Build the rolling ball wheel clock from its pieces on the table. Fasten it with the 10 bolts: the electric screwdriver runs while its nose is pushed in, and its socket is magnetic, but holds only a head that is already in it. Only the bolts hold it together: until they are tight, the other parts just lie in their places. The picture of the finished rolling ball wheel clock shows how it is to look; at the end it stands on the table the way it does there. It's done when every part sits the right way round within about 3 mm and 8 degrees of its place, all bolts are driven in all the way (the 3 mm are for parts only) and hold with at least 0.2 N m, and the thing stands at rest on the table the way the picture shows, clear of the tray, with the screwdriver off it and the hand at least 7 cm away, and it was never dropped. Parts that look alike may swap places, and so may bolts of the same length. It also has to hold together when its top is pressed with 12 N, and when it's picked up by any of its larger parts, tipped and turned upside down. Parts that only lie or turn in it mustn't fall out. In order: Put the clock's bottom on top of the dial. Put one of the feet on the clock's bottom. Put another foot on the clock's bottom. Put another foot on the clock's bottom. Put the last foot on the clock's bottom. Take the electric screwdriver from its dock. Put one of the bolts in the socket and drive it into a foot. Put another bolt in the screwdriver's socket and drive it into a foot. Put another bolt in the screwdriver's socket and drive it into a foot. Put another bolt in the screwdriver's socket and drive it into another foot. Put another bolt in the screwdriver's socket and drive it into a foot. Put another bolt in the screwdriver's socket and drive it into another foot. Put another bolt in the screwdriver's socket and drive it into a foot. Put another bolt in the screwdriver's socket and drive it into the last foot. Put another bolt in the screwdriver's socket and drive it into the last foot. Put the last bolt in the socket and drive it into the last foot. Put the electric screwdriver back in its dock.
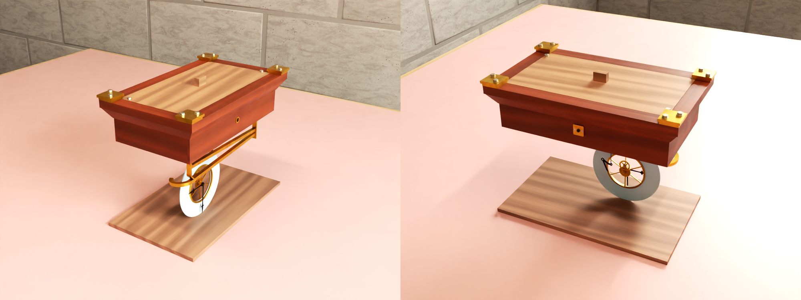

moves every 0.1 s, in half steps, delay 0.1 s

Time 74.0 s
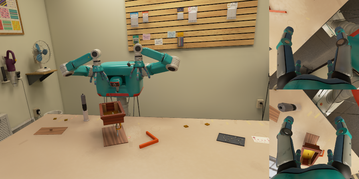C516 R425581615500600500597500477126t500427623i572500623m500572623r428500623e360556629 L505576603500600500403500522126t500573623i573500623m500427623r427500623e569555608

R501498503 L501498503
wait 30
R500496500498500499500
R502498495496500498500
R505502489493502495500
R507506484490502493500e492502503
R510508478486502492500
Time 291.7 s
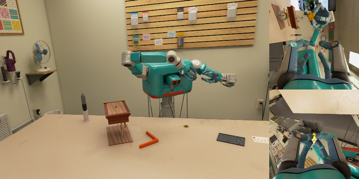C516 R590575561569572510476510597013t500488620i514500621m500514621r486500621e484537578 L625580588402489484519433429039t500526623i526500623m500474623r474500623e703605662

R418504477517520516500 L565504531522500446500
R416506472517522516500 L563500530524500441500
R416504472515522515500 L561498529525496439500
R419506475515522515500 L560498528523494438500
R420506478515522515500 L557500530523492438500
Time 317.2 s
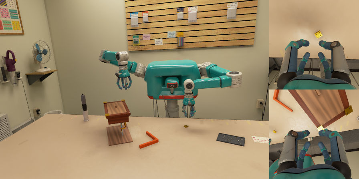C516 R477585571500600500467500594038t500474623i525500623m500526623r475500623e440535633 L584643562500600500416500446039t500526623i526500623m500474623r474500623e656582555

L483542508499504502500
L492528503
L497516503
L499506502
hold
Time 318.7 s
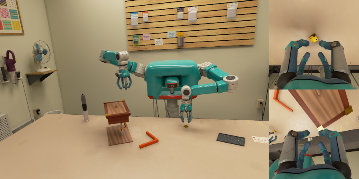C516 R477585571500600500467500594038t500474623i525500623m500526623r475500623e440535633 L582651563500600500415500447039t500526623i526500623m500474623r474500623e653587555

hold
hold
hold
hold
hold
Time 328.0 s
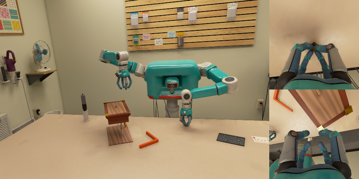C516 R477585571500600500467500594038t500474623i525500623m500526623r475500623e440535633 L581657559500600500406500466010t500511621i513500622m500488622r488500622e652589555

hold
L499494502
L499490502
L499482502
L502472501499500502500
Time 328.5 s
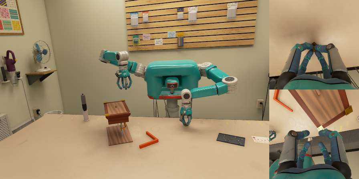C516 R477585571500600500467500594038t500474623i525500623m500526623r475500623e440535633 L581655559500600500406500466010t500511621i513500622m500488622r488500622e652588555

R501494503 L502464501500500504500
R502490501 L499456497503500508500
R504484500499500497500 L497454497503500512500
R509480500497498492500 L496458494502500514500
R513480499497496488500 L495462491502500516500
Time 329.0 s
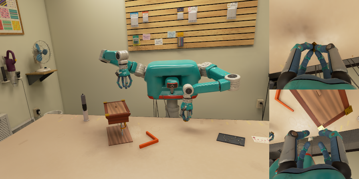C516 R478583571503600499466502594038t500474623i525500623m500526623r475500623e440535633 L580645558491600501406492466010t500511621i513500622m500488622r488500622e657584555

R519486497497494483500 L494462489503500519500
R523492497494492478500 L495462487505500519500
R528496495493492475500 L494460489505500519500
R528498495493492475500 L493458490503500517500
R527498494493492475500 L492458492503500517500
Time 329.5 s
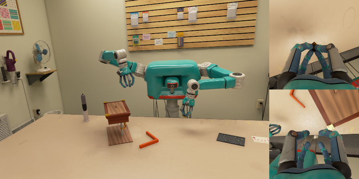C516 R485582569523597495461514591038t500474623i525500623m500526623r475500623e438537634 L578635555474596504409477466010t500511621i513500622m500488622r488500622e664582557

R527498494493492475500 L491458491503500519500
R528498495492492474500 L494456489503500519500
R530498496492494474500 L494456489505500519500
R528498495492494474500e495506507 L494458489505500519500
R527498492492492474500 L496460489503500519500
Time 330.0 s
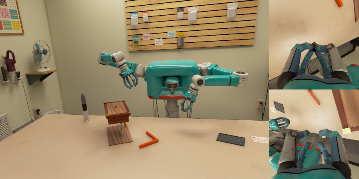C516 R494582567546588492460529587038t500474623i525500623m500526623r475500623e436540636 L576623551457590508415462465010t500511621i513500622m500488622r488500622e670581559

R529496493491492476500 L496460489503500519500
R529498493491494476500 L493460490503500517500
R527496492490494474500 L492460488503500517500t500494496m500507495
R527496494490494474500 L493460486503500519500
R491498505504502511500 L503510508499500493500
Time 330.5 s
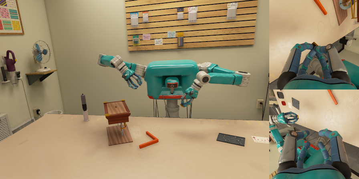C516 R502582564567574488464546581038t500474623i525500623m500526623r475500623e435544636 L574613548442581510422449463000t500507618i513500622m500499616r488500622e674581561

hold
hold
hold
hold
hold
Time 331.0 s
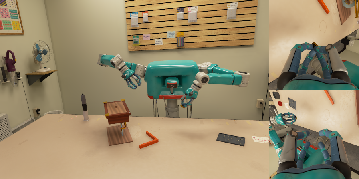C516 R499582565559580490461539583038t500474623i525500623m500526623r475500623e435543636 L574617550448585509419454464000t500507618i513500622m500499616r488500622e672581560

hold
hold
hold
hold
hold
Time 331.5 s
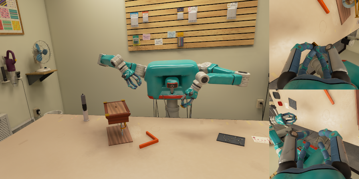C516 R499582565559580490461539583038t500474623i525500623m500526623r475500623e435543636 L574617549448585509419454464000t500507618i513500622m500499616r488500622e672581560

hold
hold
hold
hold
R498496504
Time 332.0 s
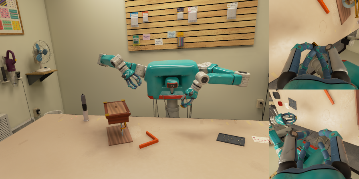C516 R499582565559580490461539583038t500474623i525500623m500526623r475500623e435543636 L574617550448585509419454464000t500507618i513500622m500499616r488500622e672581560

R497496503 L500496500499500502500
R504498500497500492500 L498486495499500506500
R517498497493496482500 L498468490501500512500
R527498494491494476500 L496458489503500517500
R529498493489494475500 L496458489503500519500
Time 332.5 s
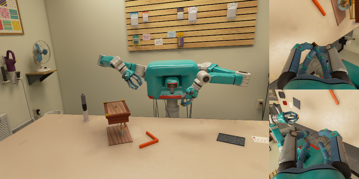C516 R502582564568572488464547581038t500474623i525500623m500526623r475500623e434545636 L574612548441580510423448463000t500507618i513500622m500499616r488500622e674581561

R528498495489496475500 L496458489503500519500
R528498497489496475500 L493458490505500519500
R528500497487496475500 L491458490505500519500
R528500495486496476500 L493460490503500519500
R529498493488496477500 L495460491503500519500
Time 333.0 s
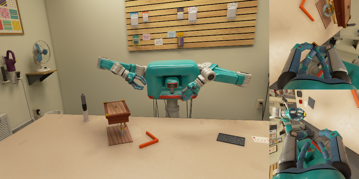C516 R511582563583553484474563573038t500474623i525500623m500526623r475500623e433550635 L571601544428568512434436462000t500507618i513500622m500499616r488500622e676583562

R528498495489496475500 L495458491503500519500
R528500495487496475500 L495458491503500519500
R529502493487496475500e498524484 L493460490505500518500
R529500493487496475500 L492458488505500519500
R529500493488498477500 L492456488503500519500
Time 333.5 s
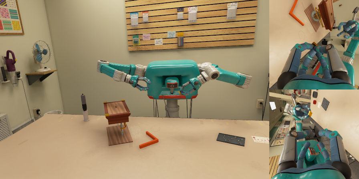C516 R519582560594530483488575564038t500474623i525500623m500526623r475500623e432557631 L570590541417553514446426459000t500507618i513500622m500499616r488500622e676585562

R529500493488498477500 L493456490503500519500
R529500493486498476500 L492456492503500519500
R532502492487500475500 L492458492503500519500
R531502494487500475500 L494458493503500519500
R533498495486500476500 L492464494505500519500
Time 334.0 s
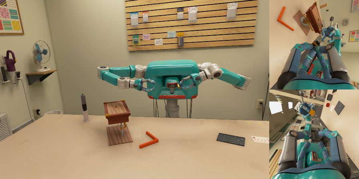C516 R528583558598505482505583555038t500474623i525500623m500526623r475500623e432570625 L567579538409537515460419457000t500507618i513500622m500499616r488500622e674588562

R532496497488500477500 L486470496505500518500
R535494496489500480500 L479480497503500517500
R539492491492500483500 L471488500503500519500
R550492491494500489500 L468496503503500519500
R557492495496500494500 L469500506502500514500
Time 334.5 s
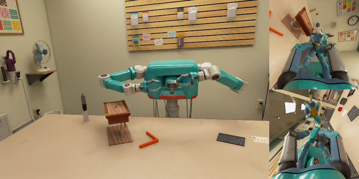C516 R538582556598487483520586548038t500474623i525500623m500526623r475500623e437584617 L561574537404521517474415454000t500507618i513500622m500499616r488500622e669594561

R557492495e525512463 L477500507501500512500
R550490496 L484500506500500509500
R541490496 L491498505
R528494497
R514494498
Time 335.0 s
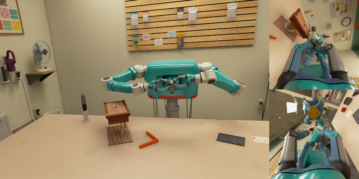C516 R551581554597486483521586547038t500474623i525500623m500526623r475500623e443586609 L557575538402514517479414454000t500507618i513500622m500499616r488500622e666598561

L501496503
hold
hold
hold
hold
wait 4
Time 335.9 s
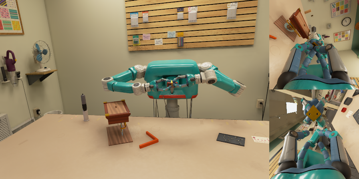C516 R551580554598486483521586547038t500474623i525500623m500526623r475500623e443586609 L557575538402514517479414454000t500507618i513500622m500499616r488500622e666598561

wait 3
R501496498t500501500i498500500m500498500r502500500
R497492488t500505499i493500498m500493498r507500498
R492486474498500499500t500508497i489500496m500488496r511500496
R488484462t500500501i501500500m500501500r499500500
R487484455t500497501m500504501
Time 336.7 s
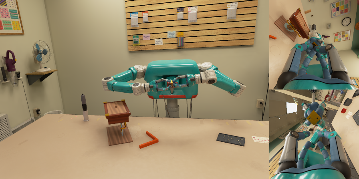C516 R550579549597486483521586547025t500480621i518500621m500518621r482500621e444585606 L557575538402514517479414454000t500507618i513500622m500499616r488500622e666598561

R492484455497500501500
R498484464i503500501m500503501
R506488476
R510492487
R511492494e507492490
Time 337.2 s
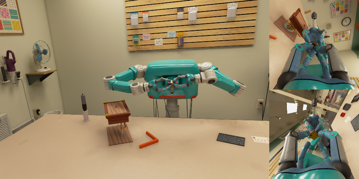C516 R549576539598486483520587546035t500476623i524500623m500524623r476500623e449583601 L557575538402514517479414454000t500507618i513500622m500499616r488500622e666597561

R512492499
hold
R503496503
Rt500502500i499500500m500499500r501500500
Rt500510500i491500500m500491500r509500500
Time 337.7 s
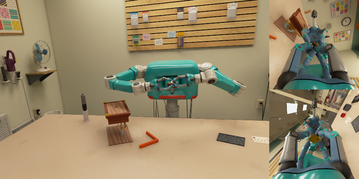C516 R551575539598486483521587546035t500476623i524500623m500524623r476500623e449582600 L557575538403514517479414454000t500507618i513500622m500499616r488500622e666598561

Rt500512500i489500500m500489500r511500500
Rt500511500i488500500m500488500r511500500
Rt500500499i495500500m500499500r505500500
Rt500506496i493500496m500491495r507500496
Rt500513492i484500490m500482489r516500490
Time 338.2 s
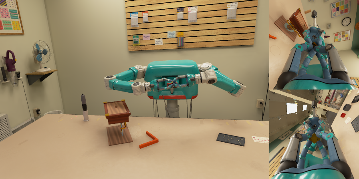C516 R551576539597486483521587546023t500483624i518500625m500519625r482500625e449582600 L557575538402514517479414454000t500507618i513500622m500499616r488500622e666598561

Rt500518490i476500484m500475484r524500484
Rr523500486
R504496502t500513493i481500489m500481489r519500489
Rt500513492i480500488m500480488r520500488
R505494502
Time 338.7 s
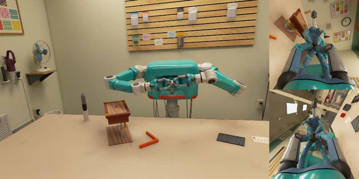C516 R551576539597486483521587546013t500488622i513500621m500514621r486500621e449582601 L557575538402514517479414454000t500507618i513500622m500499616r488500622e666598561

Li480500487
R504496502500500500500
R504496502
hold
hold
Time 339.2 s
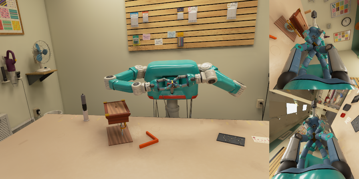C516 R551576539597486483521587546013t500488621i513500621m500514621r487500621e449581600 L557575538402514517479414454000t500507618i513500621m500499616r489500621e666598561

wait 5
Lt500497498i484500490m500503498r515500490
Lt500507502i497500497m500491504r502500497
L500498504t500516504i510500501m500479507r489500501
Lt500517505i513500502m500477507r486500502
L504496502t500516504i515500503r485500503
L506496501t500507502i508500502m500488503r491500502
L511496500t500502500m500495501r496500501
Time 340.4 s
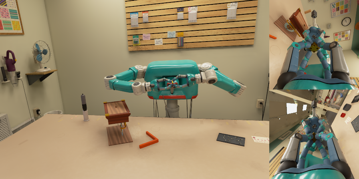C516 R551575539598486483521587546013t500488621i513500621m500514621r487500621e449581600 L558575538402514517479414454035t500525623i525500623m500477623r476500623e667598561

L512498503r499500500
L512496507500500496500
L514496513499500488500
L515498524496500479500
L512502536493500471500
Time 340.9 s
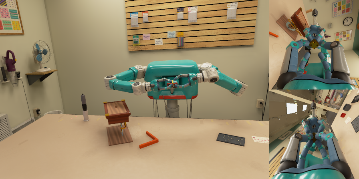C516 R551575539597486483521587546013t500488621i513500621m500514621r487500621e449581600 L561575540404521517474415454038t500526623i526500624m500474623r474500623e671593561

L504502545492500464500
L498502549493500462500
L494504543495500467500
L492506534495500476500
L490504522496500485500
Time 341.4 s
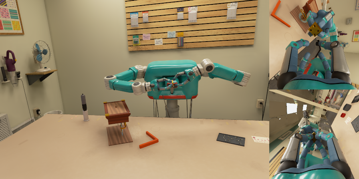C516 R551575539597486483521587546013t500488621i513500621m500514621r487500621e449582600 L561577551415550515449425459038t500526623i526500624m500474623r474500623e671577559

L491504511499500493500
L493502506
L497498503
hold
hold
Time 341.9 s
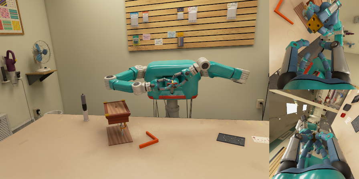C516 R551575539597486483521587546013t500488621i513500621m500514621r487500621e449581600 L559578553417554514445427459038t500526623i526500624m500474623r474500623e670575559

hold
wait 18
L502496501
R497498501504500502500 L509492500
R494498499507500503500 L521486498
R488498497515500506500 L537478496
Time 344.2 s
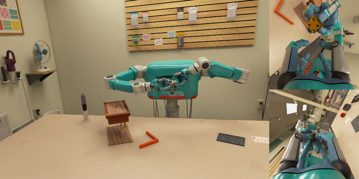C516 R551576538598487483520586547013t500488621i513500621m500514621r487500621e449580600 L561578552417554514445427459038t500526623i526500624m500474623r474500623e671575559

R482502496519500511500 L549472493500500496500
R477502497523500512500 L561476490501496487500
R474500495528500515500 L573482488505492478500
R474498495530502516500 L584498489506490466500
R473498497528502515500 L588510489508486458500
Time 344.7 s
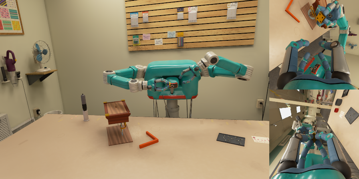C516 R545577537598502481511575565013t500488621i513500621m500514621r487500621e447567603 L578573549424564512438435455038t500526623i526500624m500474623r474500623e681568565

R471500496529502513500 L590516485507482455500
R470500493529502513500 L591518483506482452500
R471500492528504515500 L592518490504480451500
R470500493528506515500 L593516497501478452500
R471500496528506515500 L591516497499478454500
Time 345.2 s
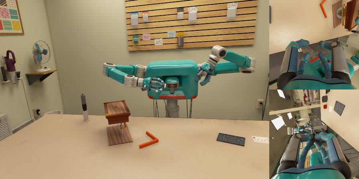C516 R537579534596521481504555583013t500488621i512500621m500514621r487500621e448554605 L604579546457590506427469439038t500526623i526500624m500474623r474500623e688558571

R473500497528508517500 L589518491499478454500
R472502494528508517500e515454505 L584518489498478455500
R472500494528508515500 L575516489497480462500
R475500493528510515500 L553510493497486472500
R475502493527510514500 L535504496497492481500
